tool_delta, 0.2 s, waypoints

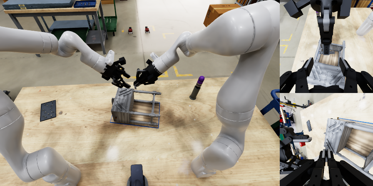R -11 552 523, -70 71 -5, 71 70 4, 4. L -67 529 519, 70 71 5, 7 0 -100, 68. Camera 821, 0 77 63, 100 0 0

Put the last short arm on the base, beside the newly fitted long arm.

R500497501501500500496 L500500500
